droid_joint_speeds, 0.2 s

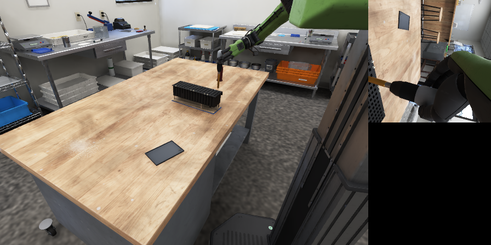R joints -37 67 46 71 -16, 293 -615 294, 84 -19 -51, 25 97 4, 28, tips 16 26 124, 24 70 126, 7 68 125, -10 43 56. Torso joints 924. Base. Camera 274 539 606, 16 -83 -54, -98 -19 0

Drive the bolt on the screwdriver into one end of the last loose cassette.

[0.01, -0.02, 0.01, 0.00, -0.26, 0.86, 0.000, 0.000, 0.000, 0.000, 0.000, 0.000, 0.000, 0.000, 0.000, 0.000, 0.000, 0.000, 0.000, 0.000, 0.000, 0.00]
